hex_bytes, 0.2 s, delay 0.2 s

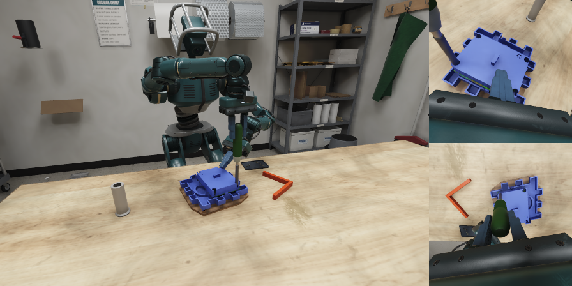R 69 221 665, 0 100 0, -89 0 -46, 30. L 25 375 750, -59 62 -52, -66 0 75, 0. Base. Camera 466, -1 35 94, 100 2 0

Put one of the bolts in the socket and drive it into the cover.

804800835800800800FFF800800800800800800FFB800800800
